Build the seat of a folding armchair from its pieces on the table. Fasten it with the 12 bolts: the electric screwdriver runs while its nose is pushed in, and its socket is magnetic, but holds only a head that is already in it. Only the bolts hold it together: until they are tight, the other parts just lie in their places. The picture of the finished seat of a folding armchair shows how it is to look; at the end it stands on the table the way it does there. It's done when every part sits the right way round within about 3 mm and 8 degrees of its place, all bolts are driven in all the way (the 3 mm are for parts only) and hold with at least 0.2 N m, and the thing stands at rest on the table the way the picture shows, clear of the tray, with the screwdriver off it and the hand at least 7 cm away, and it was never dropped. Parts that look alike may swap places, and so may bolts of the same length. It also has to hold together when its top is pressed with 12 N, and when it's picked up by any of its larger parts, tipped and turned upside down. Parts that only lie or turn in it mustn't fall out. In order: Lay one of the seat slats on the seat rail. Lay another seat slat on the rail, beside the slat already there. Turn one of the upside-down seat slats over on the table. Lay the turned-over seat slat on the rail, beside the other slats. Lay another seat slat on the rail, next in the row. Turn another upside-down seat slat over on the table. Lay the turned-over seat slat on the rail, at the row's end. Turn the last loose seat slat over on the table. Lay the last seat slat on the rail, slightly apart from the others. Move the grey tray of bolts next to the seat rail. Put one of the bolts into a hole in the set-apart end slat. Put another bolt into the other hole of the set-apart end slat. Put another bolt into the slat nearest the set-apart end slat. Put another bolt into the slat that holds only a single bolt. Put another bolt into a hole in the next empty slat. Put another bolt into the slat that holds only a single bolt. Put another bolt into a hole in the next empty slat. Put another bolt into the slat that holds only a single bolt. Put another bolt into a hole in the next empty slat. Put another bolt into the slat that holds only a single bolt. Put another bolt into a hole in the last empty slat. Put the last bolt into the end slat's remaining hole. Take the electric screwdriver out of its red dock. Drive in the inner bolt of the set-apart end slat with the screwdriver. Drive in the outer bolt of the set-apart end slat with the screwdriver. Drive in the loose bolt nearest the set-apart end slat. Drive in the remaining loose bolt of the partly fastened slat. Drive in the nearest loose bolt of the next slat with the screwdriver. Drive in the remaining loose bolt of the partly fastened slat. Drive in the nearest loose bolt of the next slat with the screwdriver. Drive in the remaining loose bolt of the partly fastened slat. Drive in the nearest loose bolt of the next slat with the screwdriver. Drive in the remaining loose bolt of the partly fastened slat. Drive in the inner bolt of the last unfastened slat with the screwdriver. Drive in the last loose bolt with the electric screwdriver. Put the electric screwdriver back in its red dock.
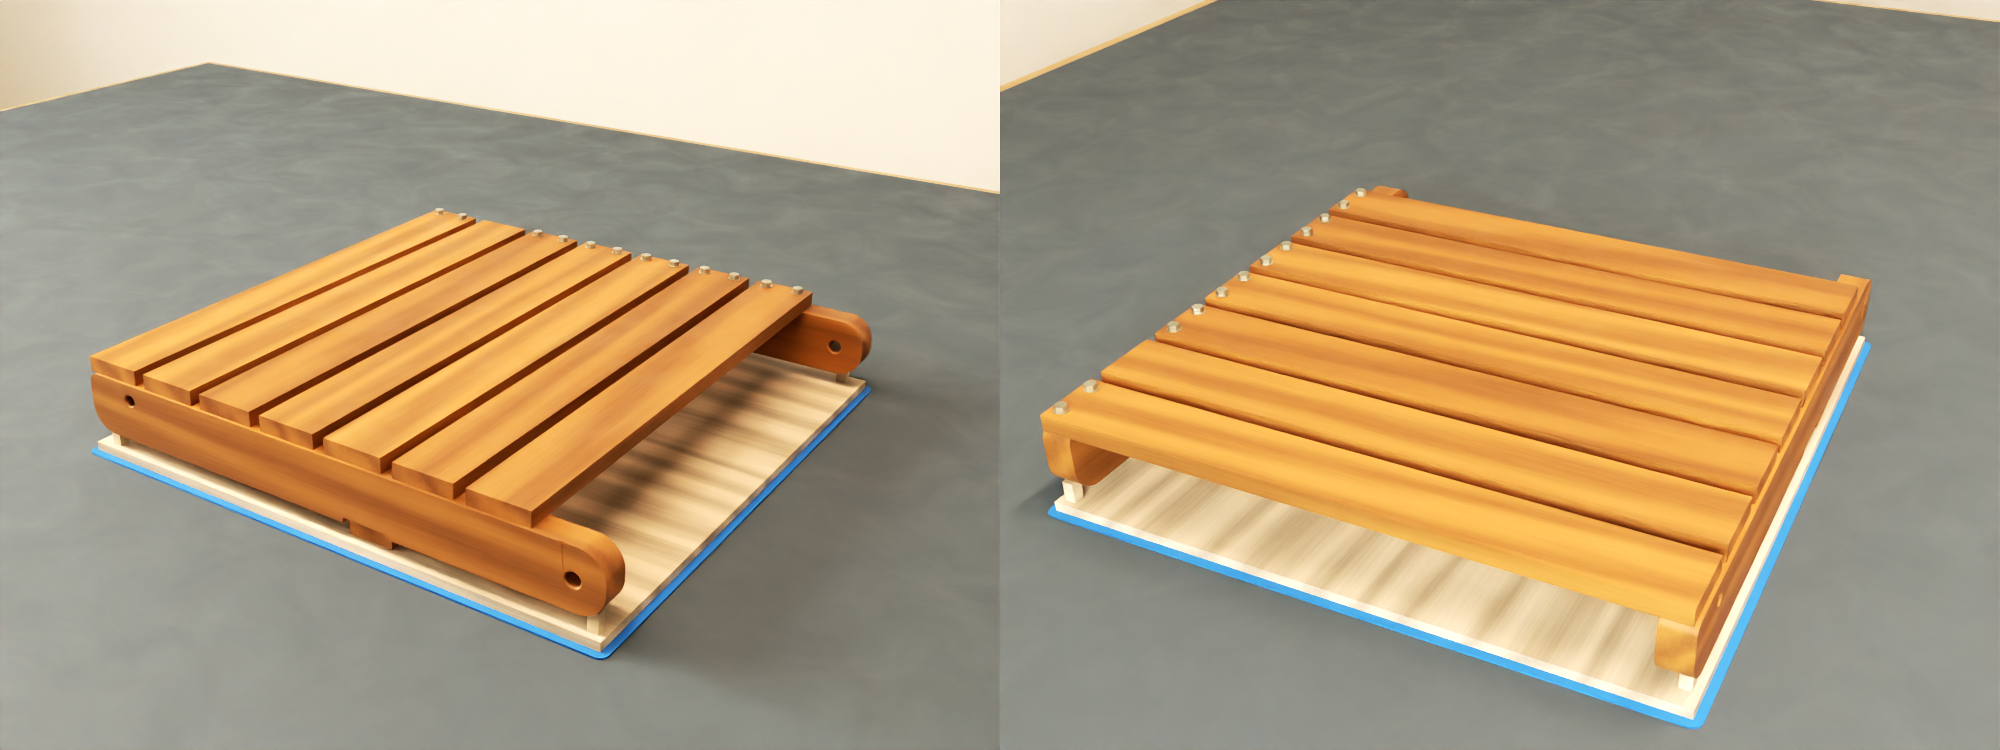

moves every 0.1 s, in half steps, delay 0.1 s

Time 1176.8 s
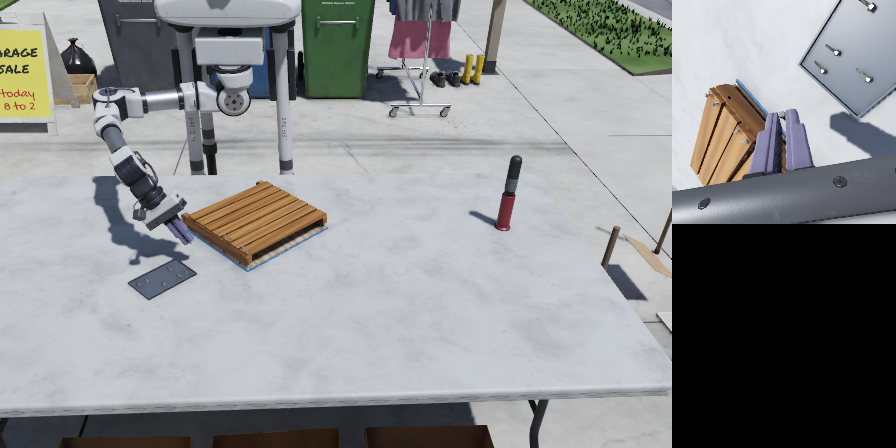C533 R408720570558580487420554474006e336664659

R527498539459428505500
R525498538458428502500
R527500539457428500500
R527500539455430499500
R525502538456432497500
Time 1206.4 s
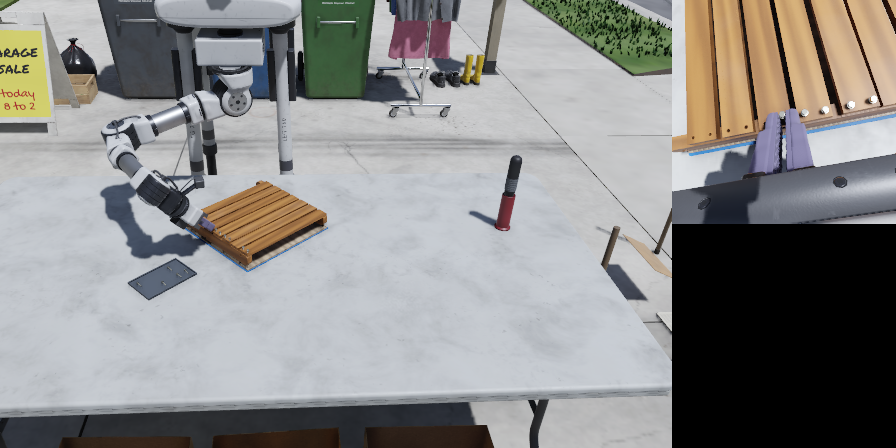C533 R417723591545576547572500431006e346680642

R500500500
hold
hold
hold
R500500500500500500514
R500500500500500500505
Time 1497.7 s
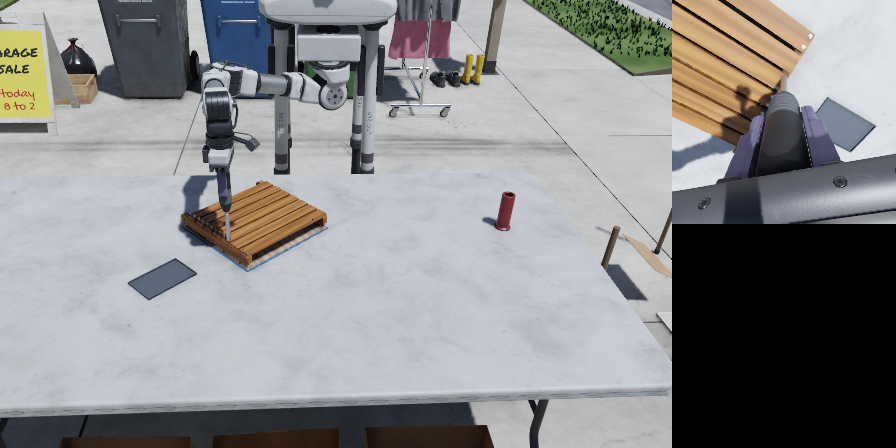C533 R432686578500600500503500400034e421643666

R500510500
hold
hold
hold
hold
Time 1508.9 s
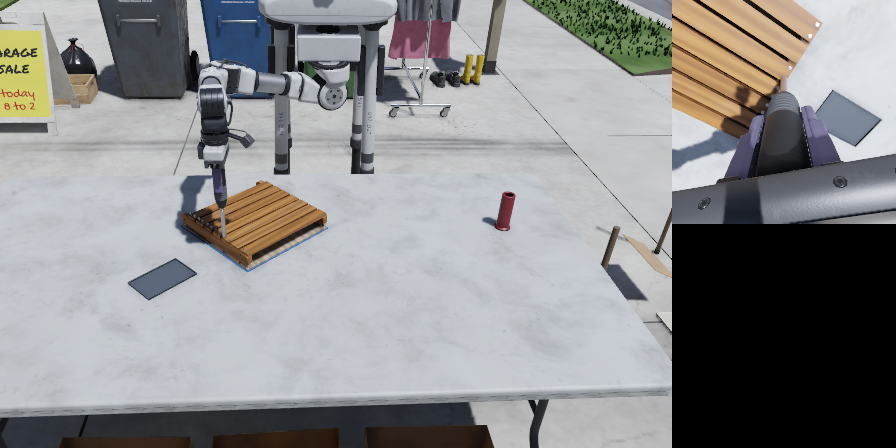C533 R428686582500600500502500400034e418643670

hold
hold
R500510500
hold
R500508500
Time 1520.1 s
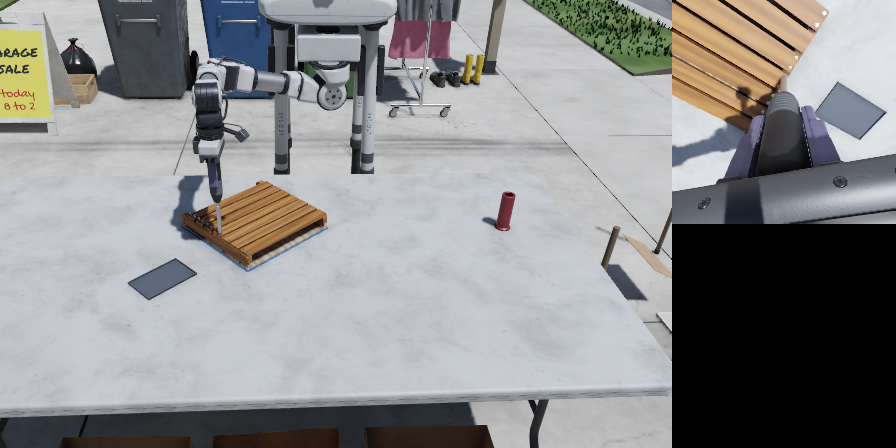C533 R425684585499600500502500400034e417642673

hold
hold
R500502500
hold
hold
R498502499
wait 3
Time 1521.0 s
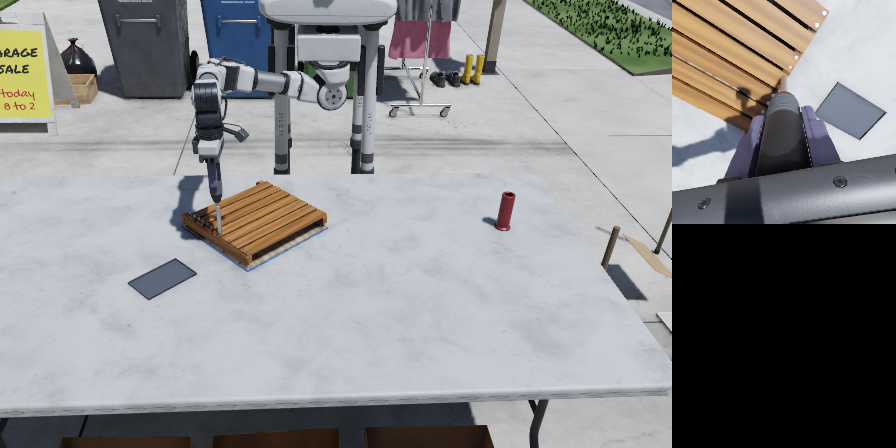C533 R425684585500600500503500400034e417642673

hold
hold
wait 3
R497502501
hold
hold
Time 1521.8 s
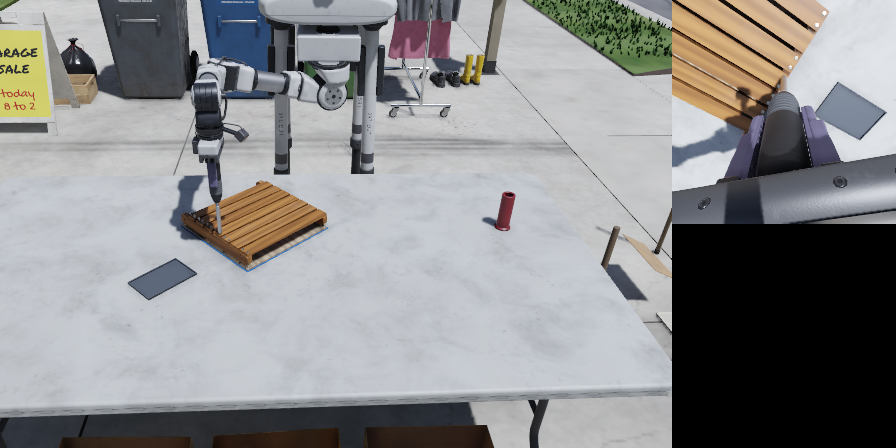C533 R424684585500600500503500400034e417642673

hold
R500500500
hold
hold
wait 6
R500502500
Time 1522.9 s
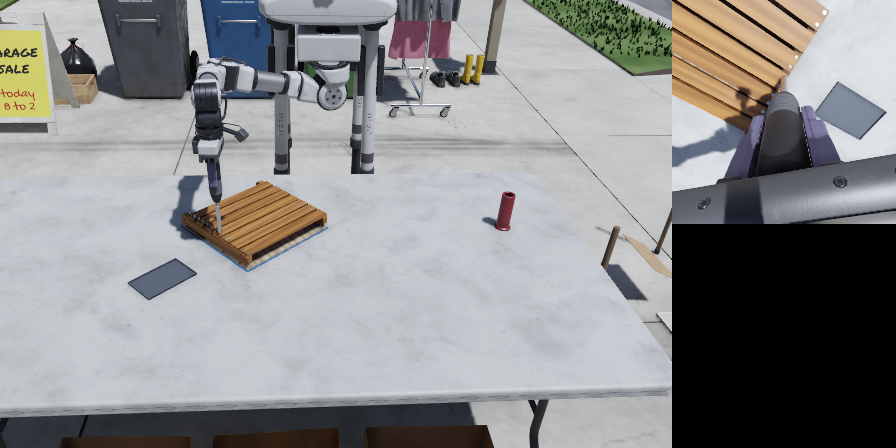C533 R424684585500600500502500400034e417642673

R500504500
R500506500
R500508500
R500508500
hold
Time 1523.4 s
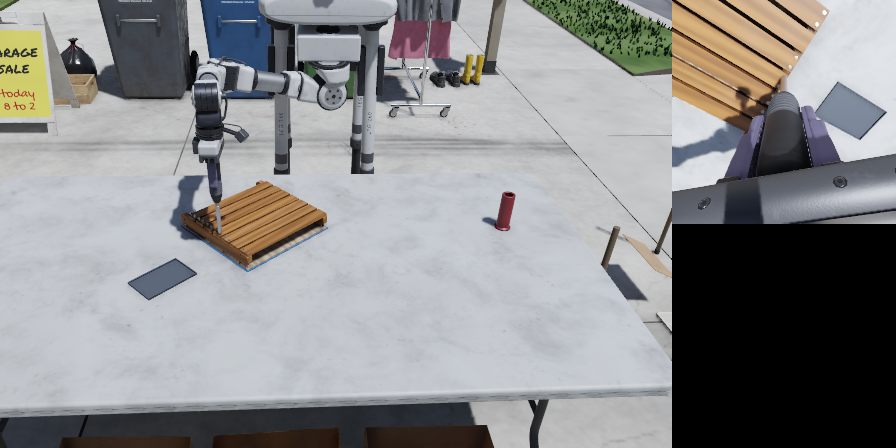C533 R424684585500600500502500400034e417642673

R500508500
hold
R500506500
R500508500
hold
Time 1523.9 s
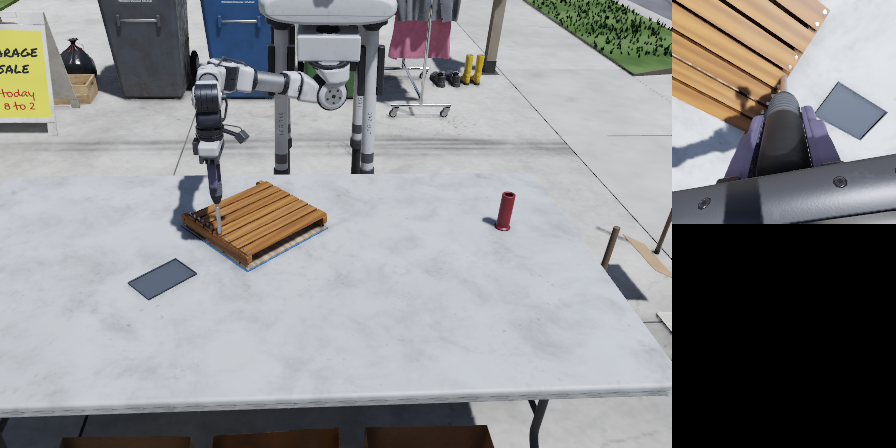C533 R424685585500600500502500400034e417643673

R500508500
hold
R500508500
hold
R500508500
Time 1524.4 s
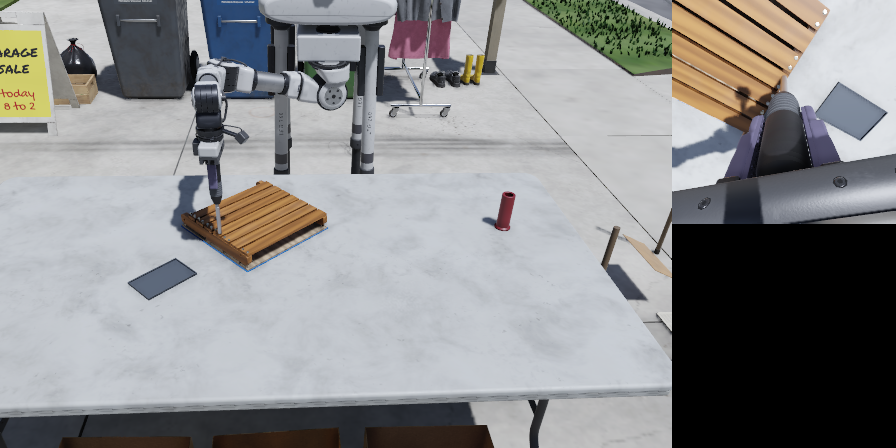C533 R424685585500600500502500400034e417643673

hold
R500510500
hold
hold
hold
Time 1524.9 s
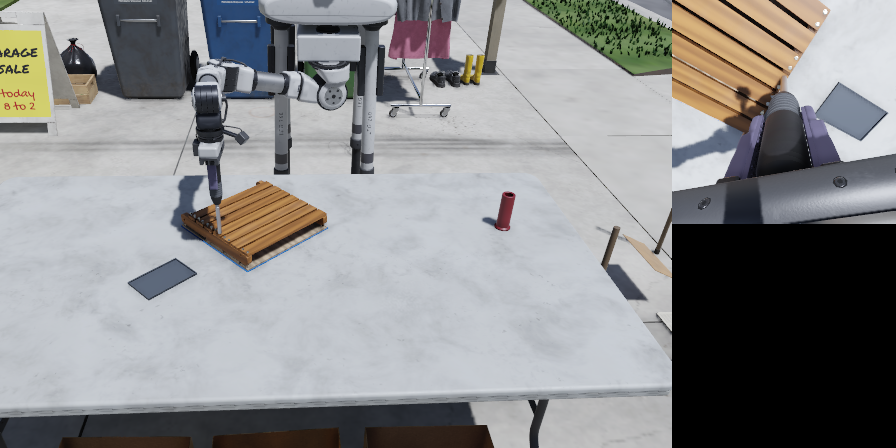C533 R424685585500600500502500400034e417643674

hold
hold
R500508500
hold
R500510500
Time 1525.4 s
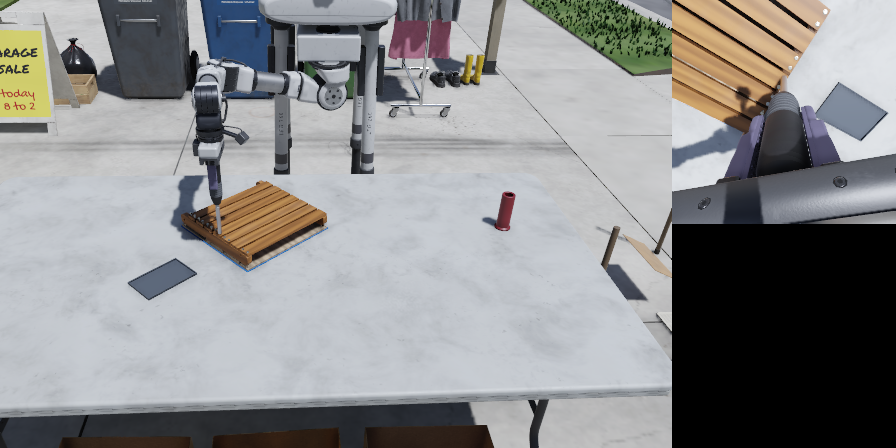C533 R424685585500600500502500400034e417643674

hold
hold
hold
hold
hold
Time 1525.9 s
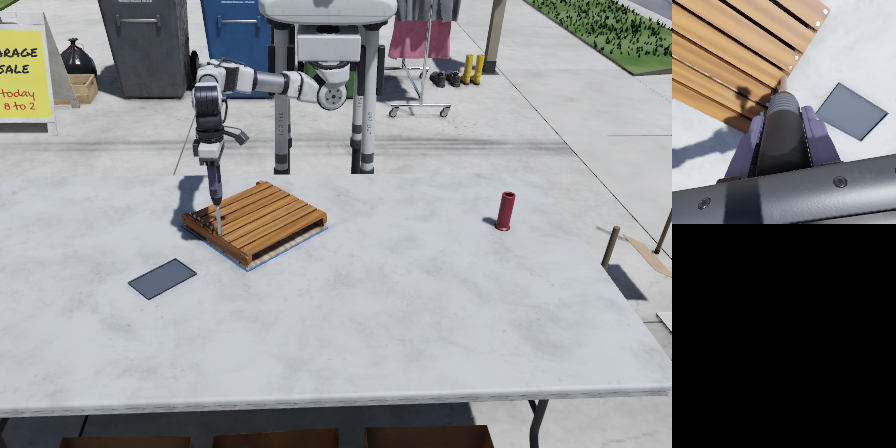C533 R424686585500600500502500400034e417643674

hold
R500510500
hold
hold
hold
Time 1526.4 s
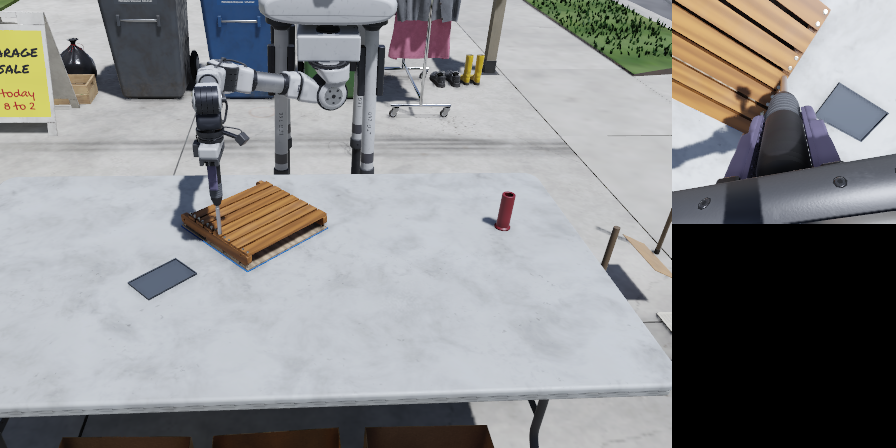C533 R424686585500600500502500400034e417643674

hold
hold
hold
hold
R500510500
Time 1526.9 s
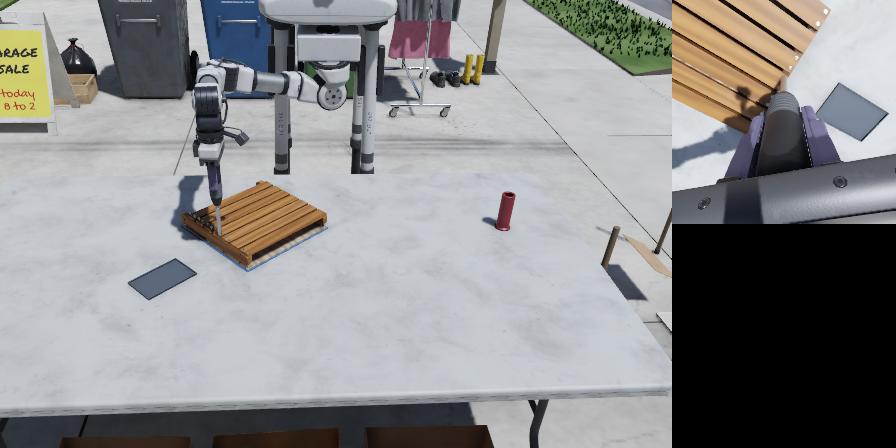C533 R424686585500600500502500400034e417643674

hold
hold
hold
hold
hold
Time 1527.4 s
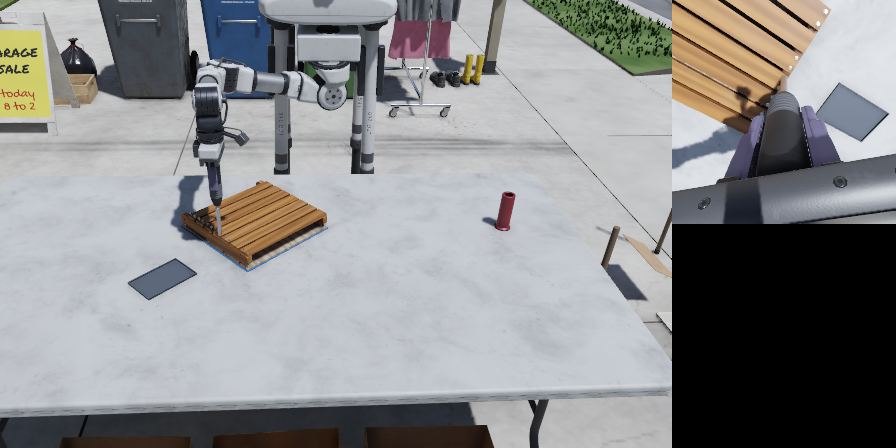C533 R424686585500600500502500400034e417643674

hold
hold
R500510500
hold
hold
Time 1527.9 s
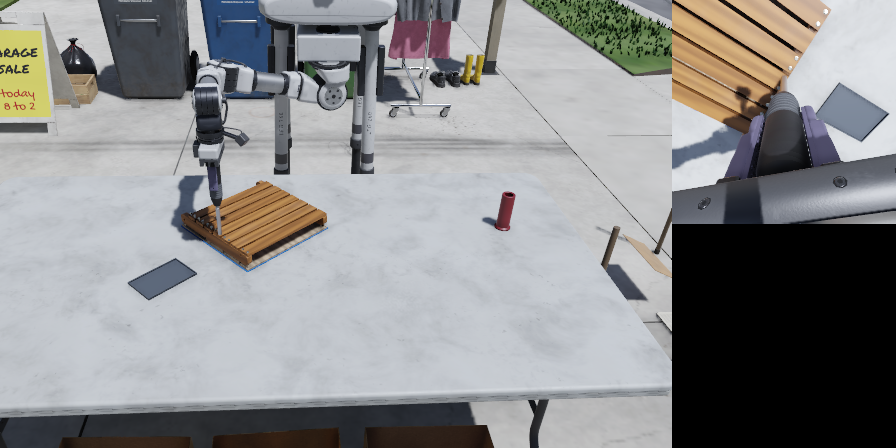C533 R424686585500600500502500400034e417643674

hold
hold
hold
hold
hold
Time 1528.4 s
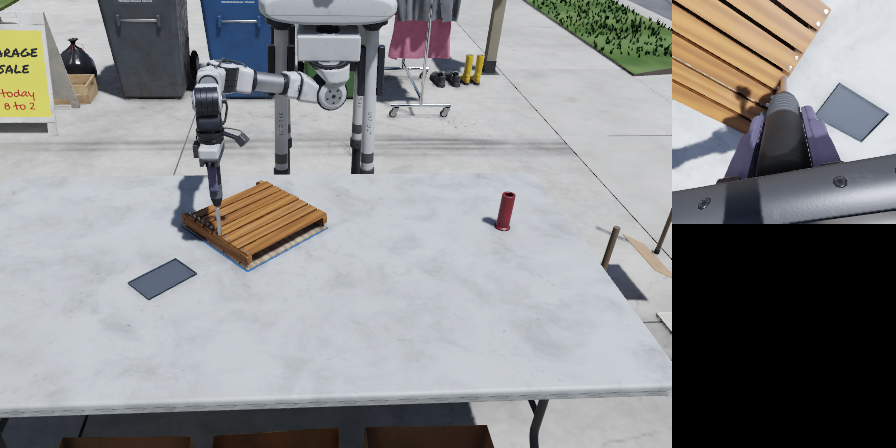C533 R424686585500600500502500400034e417643674

hold
hold
hold
hold
hold
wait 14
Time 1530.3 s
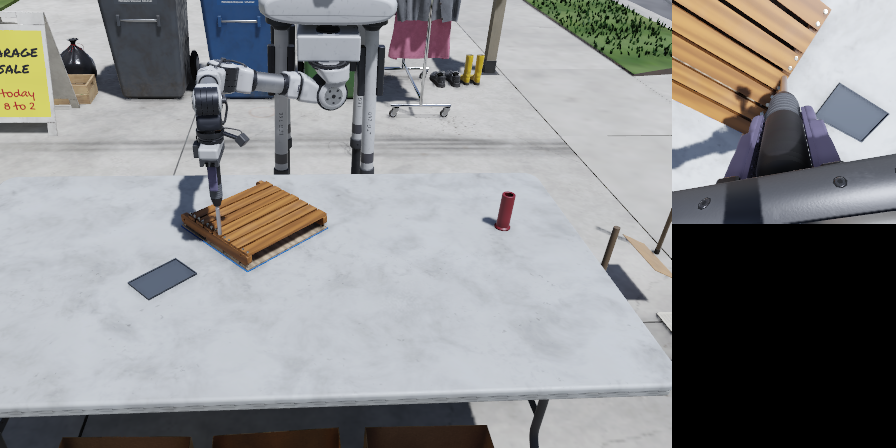C533 R424686585500600500502500400034e417643674

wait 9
R500502500
R500494500
R499486502
R496480505
R490474513
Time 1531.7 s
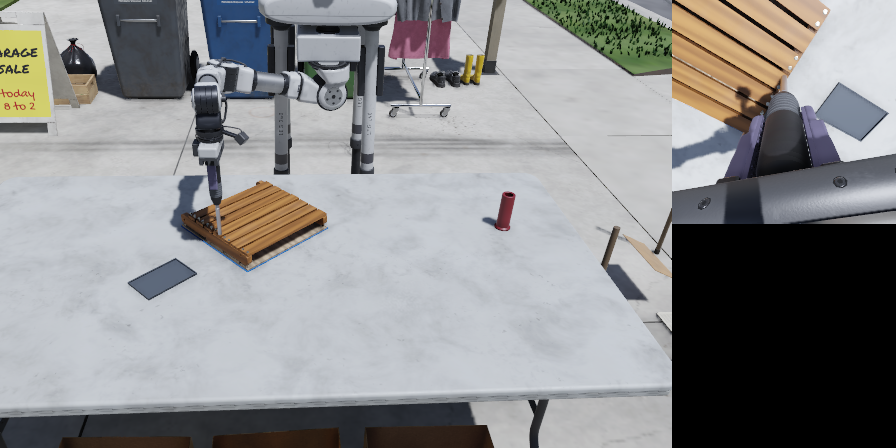C533 R424684585500600500503500400034e417642674

R485480516
R484492513
R490498509
R496500505
hold
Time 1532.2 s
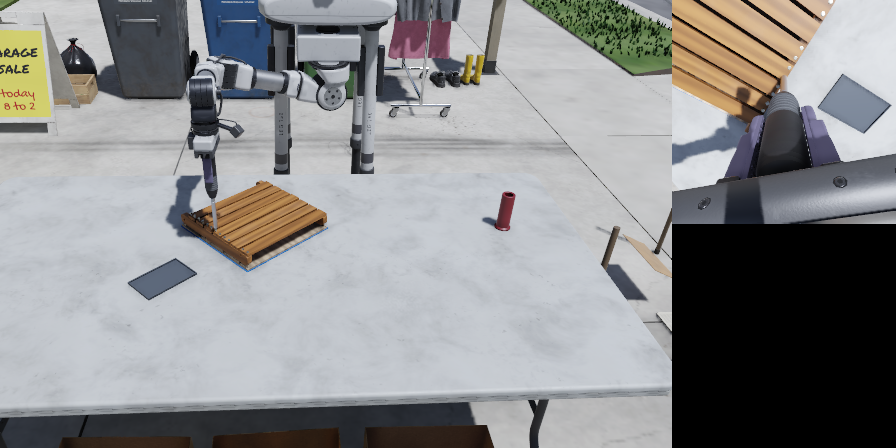C533 R421682588500600500502500400034e416641676

hold
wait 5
R501500498
R501502498
R501502498
R500502500
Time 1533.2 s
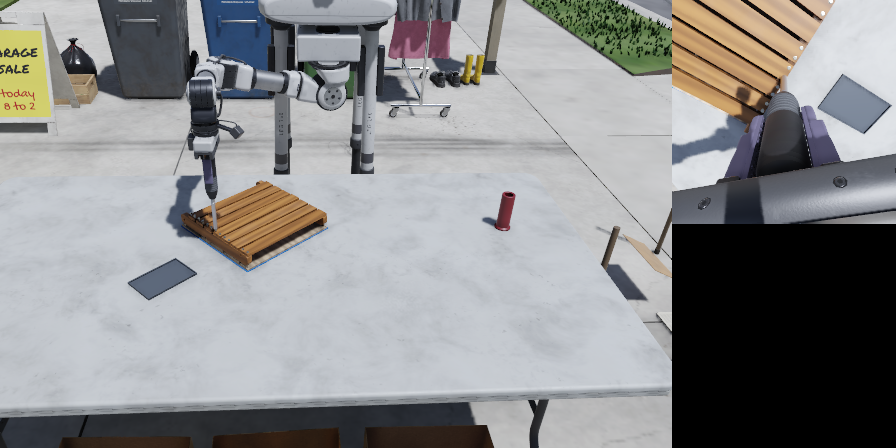C533 R421683588500600500502500400034e416642676

R500502500
R500504500
hold
R502502501
R502502501
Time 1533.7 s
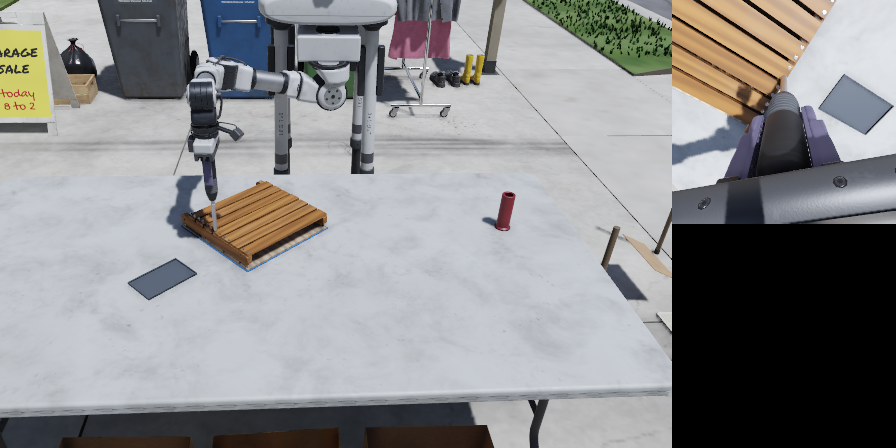C533 R421684588499600501502501400034e416642676

R499504502
hold
hold
R500502500
hold
hold
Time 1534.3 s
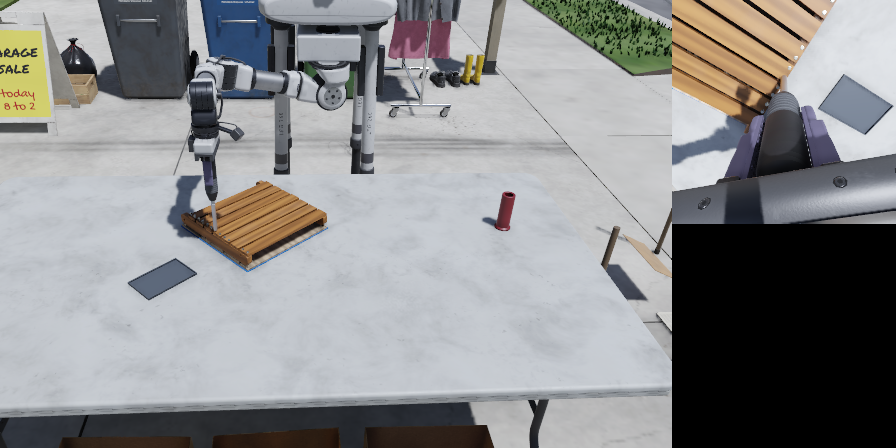C533 R421684588499600500502500400034e416642677

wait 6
R500504500
R500506500
hold
R500506500
R500508500
hold
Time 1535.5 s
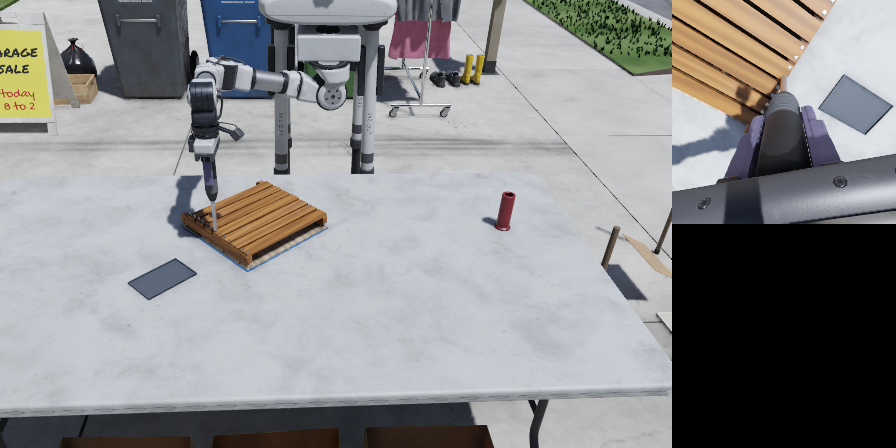C533 R421684588499600500503500400034e415642677

hold
R498508499
hold
R500508500
R500508500
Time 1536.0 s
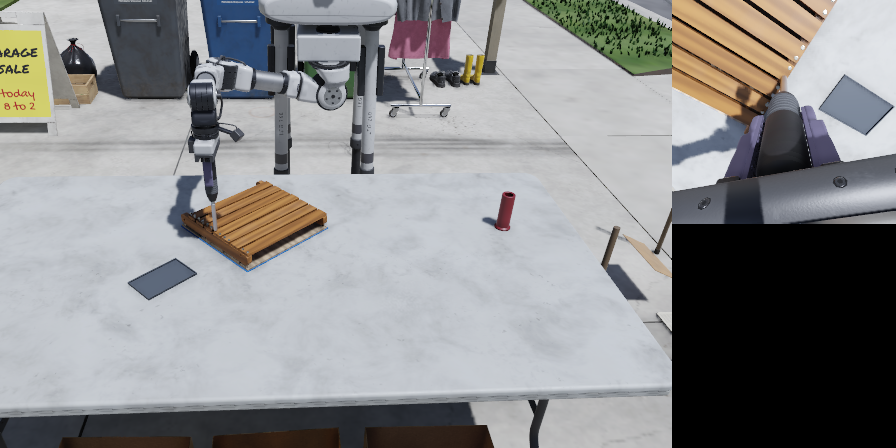C533 R421685588500600500503500400034e415643677

hold
hold
R500510500
hold
hold
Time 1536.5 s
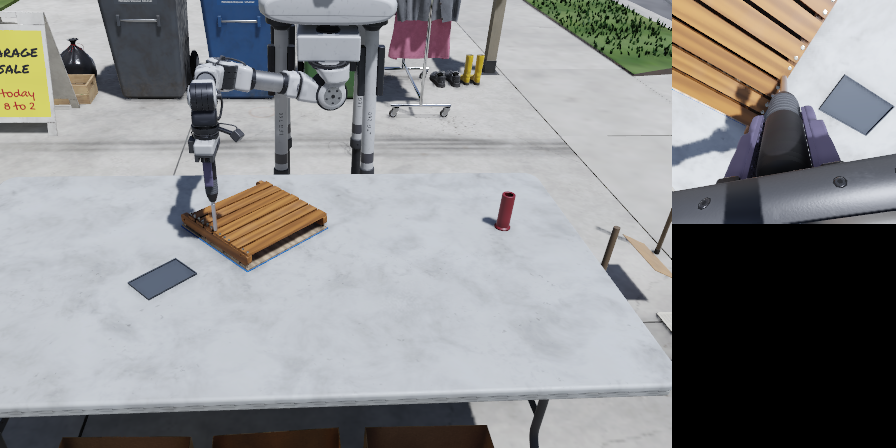C533 R421685588499600500503500400034e415643677

hold
hold
hold
hold
R498510499
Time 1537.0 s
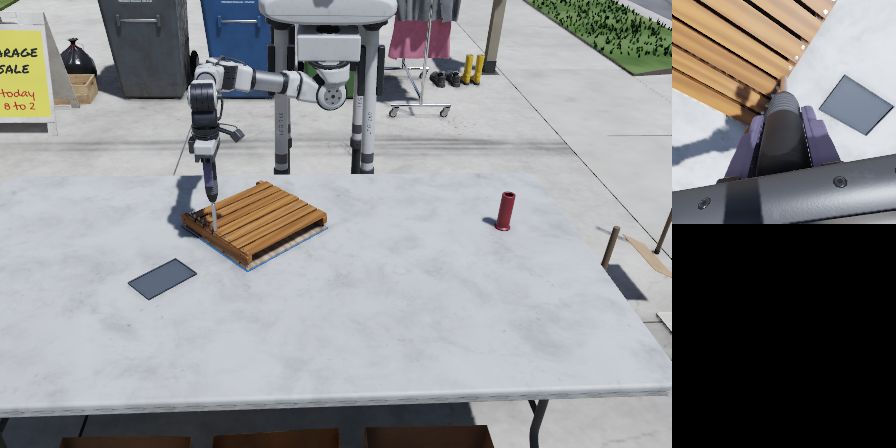C533 R421685588499600500503500400034e415643677

hold
R500508500
hold
R500508500
hold
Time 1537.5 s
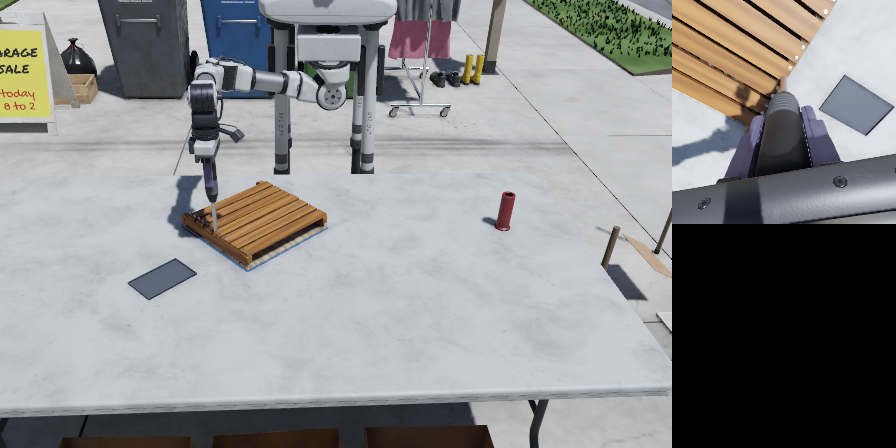C533 R421685588499600500503500400034e415643677

hold
hold
R500510500
hold
R498508499
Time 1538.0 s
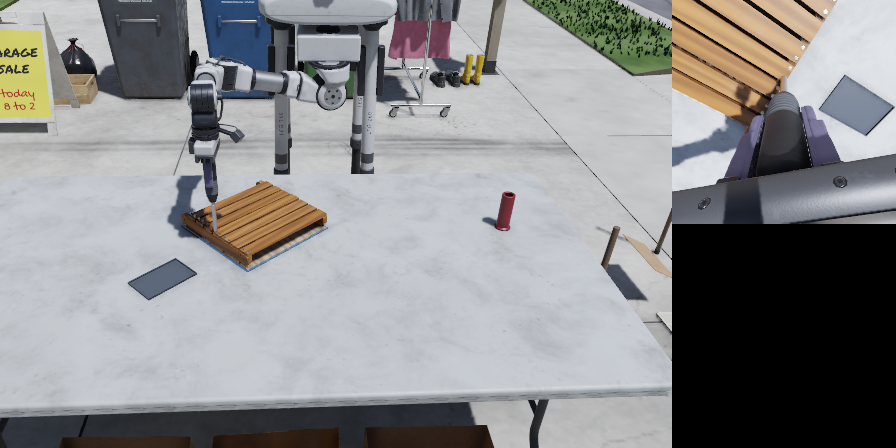C533 R421686588499600500503500400034e415643677

hold
hold
R500510500
hold
hold
